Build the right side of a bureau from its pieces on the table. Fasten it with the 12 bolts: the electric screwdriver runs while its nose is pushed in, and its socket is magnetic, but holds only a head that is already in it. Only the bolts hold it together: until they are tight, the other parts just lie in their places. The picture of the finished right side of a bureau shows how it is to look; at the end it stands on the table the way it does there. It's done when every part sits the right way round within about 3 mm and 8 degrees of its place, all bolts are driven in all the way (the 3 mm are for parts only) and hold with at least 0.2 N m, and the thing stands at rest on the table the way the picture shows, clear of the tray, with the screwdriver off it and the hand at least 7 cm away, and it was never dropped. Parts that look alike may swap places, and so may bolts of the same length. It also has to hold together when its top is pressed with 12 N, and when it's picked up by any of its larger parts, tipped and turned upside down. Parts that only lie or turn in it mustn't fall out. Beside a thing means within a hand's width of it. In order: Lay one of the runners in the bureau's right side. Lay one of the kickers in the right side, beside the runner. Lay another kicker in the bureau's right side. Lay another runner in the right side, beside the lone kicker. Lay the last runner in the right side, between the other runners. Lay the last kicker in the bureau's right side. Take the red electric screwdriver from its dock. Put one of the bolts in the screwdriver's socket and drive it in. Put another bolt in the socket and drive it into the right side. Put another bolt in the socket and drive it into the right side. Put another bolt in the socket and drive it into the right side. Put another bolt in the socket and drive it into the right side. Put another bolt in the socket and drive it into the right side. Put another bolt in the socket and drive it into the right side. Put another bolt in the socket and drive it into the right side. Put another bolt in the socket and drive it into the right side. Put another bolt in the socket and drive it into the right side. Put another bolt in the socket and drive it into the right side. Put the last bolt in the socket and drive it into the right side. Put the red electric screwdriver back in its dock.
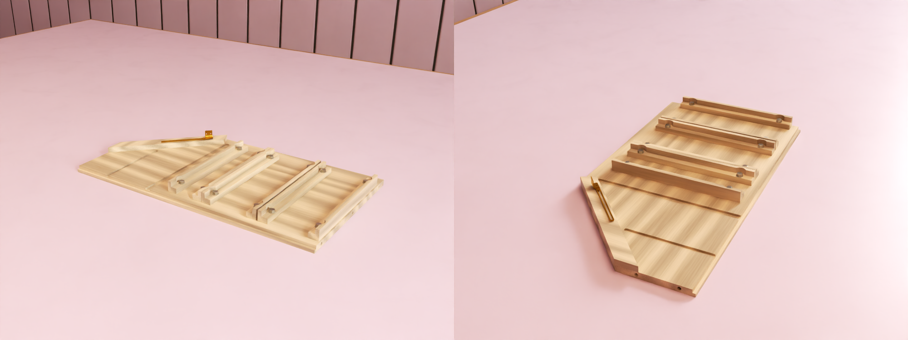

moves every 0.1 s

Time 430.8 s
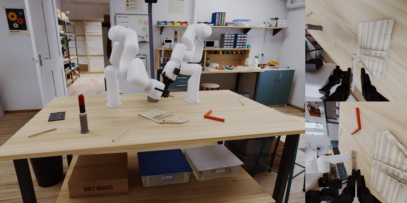C517 R518577536566551555463586465003e451491589 L520568555462587469561549563026e589480659

R495508513483491499500 L538504508513475507500
R492513517476486500500 L542506507514471508500
R491515519472482500500 L543508507515469508500
R490516521470480501500 L543509507515469507500
R490518522471479502500 L543509507514469506500
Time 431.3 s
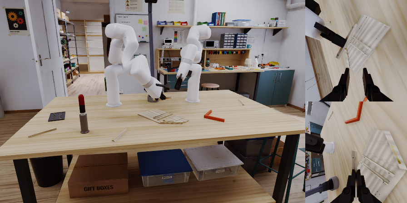C517 R514584545554571545479563426003e443484600 L541571558465590472513534593030e590483670

R491517521472477503500 L543510506514469506500
R491517521474475505500 L543510506513469506500
R491515520475474506500 L543508506513469506500
R491515520477474507500 L542508507513469506500
R490515521478473507500 L543508507512468506500
